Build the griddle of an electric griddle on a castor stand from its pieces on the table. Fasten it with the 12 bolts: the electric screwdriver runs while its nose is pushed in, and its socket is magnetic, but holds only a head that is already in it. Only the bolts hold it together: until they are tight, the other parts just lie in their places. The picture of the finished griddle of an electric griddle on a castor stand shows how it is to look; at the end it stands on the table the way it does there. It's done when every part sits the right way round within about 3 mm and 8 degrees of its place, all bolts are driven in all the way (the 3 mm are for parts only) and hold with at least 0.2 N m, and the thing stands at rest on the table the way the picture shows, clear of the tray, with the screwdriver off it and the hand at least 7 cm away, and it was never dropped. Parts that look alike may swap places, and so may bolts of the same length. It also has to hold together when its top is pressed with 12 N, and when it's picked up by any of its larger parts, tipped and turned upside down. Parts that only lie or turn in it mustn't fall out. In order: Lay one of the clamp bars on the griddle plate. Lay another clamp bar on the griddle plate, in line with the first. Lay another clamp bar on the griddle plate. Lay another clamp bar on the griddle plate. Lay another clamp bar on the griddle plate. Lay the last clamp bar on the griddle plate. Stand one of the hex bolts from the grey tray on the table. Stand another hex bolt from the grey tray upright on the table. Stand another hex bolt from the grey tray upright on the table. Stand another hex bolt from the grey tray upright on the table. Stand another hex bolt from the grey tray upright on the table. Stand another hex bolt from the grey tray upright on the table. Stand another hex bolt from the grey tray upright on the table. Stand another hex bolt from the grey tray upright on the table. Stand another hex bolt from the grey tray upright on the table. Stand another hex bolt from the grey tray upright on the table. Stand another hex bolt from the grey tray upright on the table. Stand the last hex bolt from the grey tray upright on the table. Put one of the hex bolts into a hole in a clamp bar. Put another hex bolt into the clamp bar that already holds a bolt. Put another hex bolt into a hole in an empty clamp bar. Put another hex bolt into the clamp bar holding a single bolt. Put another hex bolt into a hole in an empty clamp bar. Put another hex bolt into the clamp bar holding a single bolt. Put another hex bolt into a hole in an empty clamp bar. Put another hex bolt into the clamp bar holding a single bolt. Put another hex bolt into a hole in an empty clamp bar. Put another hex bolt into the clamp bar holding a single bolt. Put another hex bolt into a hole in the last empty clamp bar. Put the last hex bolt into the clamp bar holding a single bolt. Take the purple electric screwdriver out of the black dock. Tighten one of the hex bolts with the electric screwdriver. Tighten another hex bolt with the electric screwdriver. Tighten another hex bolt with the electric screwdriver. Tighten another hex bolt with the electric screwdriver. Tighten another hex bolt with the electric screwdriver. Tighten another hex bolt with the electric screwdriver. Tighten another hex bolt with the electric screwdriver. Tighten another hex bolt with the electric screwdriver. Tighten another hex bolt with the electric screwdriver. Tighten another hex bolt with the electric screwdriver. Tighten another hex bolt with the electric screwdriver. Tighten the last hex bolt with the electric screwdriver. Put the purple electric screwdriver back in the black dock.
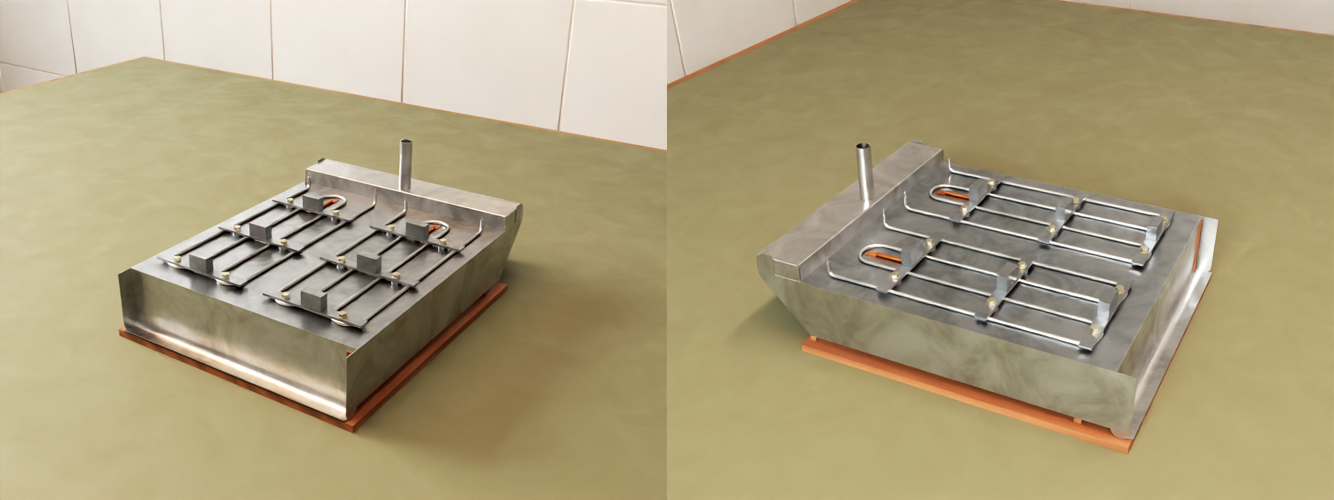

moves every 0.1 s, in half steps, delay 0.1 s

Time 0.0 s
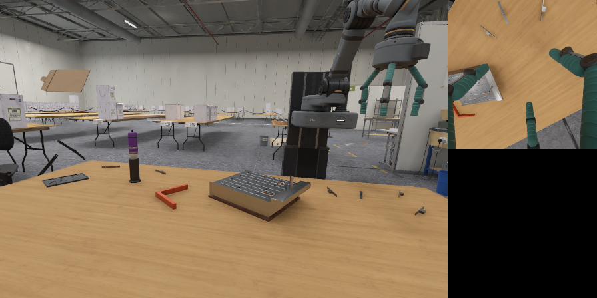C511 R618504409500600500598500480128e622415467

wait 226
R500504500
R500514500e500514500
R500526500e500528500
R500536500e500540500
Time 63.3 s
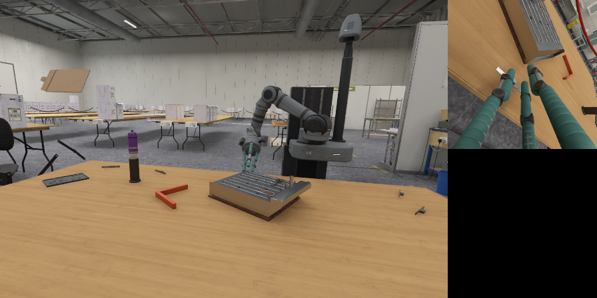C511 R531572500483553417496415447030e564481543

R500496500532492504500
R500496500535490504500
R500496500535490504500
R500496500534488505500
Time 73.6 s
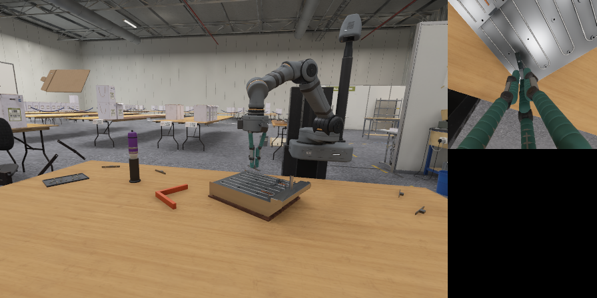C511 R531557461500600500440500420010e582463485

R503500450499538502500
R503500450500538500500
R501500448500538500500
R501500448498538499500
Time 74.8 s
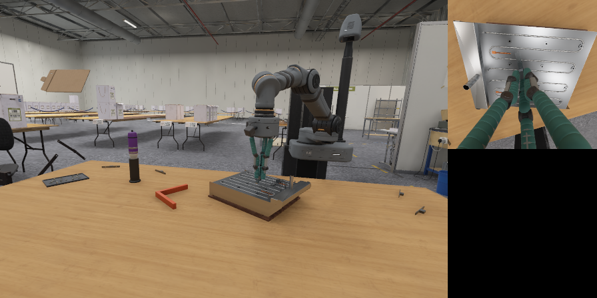C511 R533557426500600501400500499010e576478464

R502500461497528500500
R502500471497520500500
R502506481498514499500
R498510489500508500500
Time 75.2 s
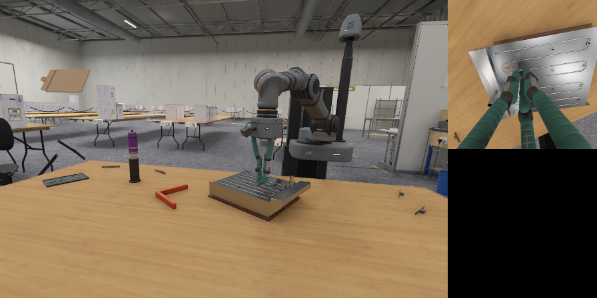C511 R534557419500600500401500517010e575481460

R499512494
R501508498
R500504500
hold
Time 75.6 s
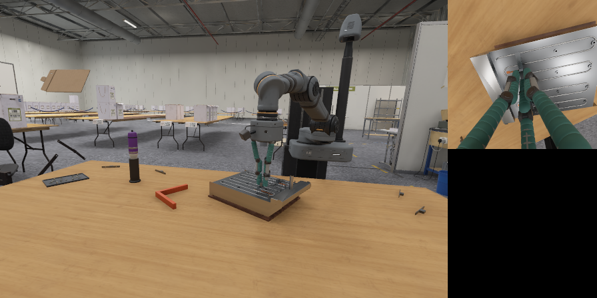C511 R534560417500600500402500521010e575483459

hold
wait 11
R500502500
R502504501
R502506501
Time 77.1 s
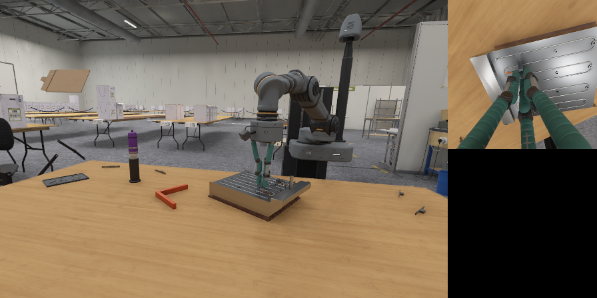C511 R533560417500600500402500520010e575483459

R500508503
R499512502502500501500
R499510502
R500508500
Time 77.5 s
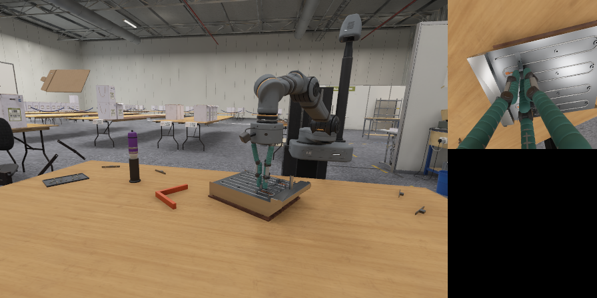C511 R533562418500600501402500520010e575484459

R500506500e503510500
R500504500
hold
R500500500
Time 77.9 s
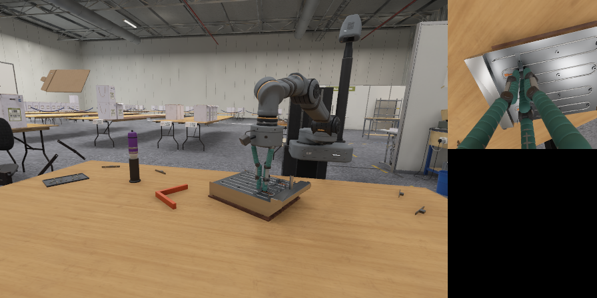C511 R534563418500600501402499520010e575485459

hold
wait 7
R500504500
R500506500
R500508500
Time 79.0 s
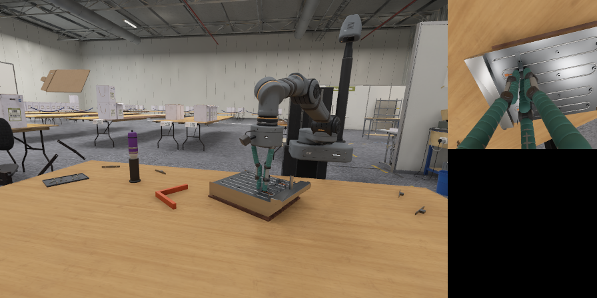C511 R533564418499600501402499520010e575485459

R500500500
hold
hold
hold
